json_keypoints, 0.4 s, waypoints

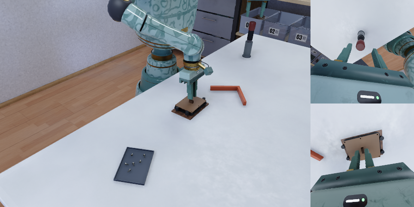R 469 -361 823, 8 1 -100, 5 -100 0, 15. L 405 250 999, 0 0 -100, -77 -64 0, 60. Base. Camera 1021 -1203 1446, -55 62 -55, 75 67 0
{"right": {"points": [459.7, -361.5, 943.1, 468.0, -343.1, 823.5, 469.9, -378.5, 823.4]}, "left": {"points": [404.9, 250.6, 1119.0, 374.5, 224.8, 999.0, 435.7, 276.1, 999.0]}, "base": [0.0, 0.0, 0.000]}

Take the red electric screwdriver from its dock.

{"right": {"points": [459.7, -361.5, 943.1, 468.0, -343.1, 823.5, 469.8, -378.6, 823.4]}, "left": {"points": [399.4, 263.7, 1068.7, 369.0, 237.7, 948.7, 430.3, 289.0, 948.7]}}
